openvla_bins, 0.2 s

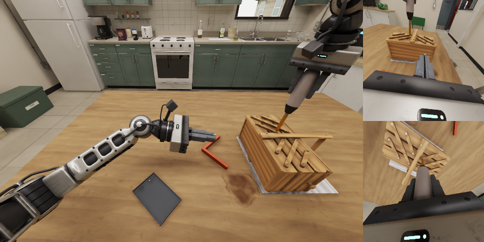R 355 -88 390, 10 72 69, -69 -45 56, 35. L 90 49 402, 98 15 9, -4 68 -73, 2. Base. Camera 487, 0 -78 -62

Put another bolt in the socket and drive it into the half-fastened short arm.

129 129 128 128 128 128 60 131 123 129 117 131 120 1 128 128 128
